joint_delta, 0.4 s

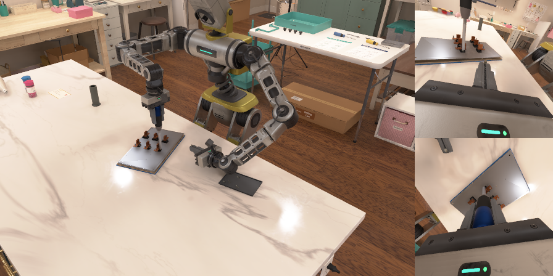R joints 89 14 -89 92 -91 90 -9, 424 8 935, 0 2 -100, 100 -5 0, 31. L joints 46 57 -87 83 -11 63 -127, 360 149 819, -9 -99 -13, -100 9 1, 2. Torso joints 392. Base. Camera 1246 1035 1683, -62 -56 -54, -67 74 0

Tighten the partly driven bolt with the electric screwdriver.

R498500499499498498499469 L500500500500500500500499 B500500500
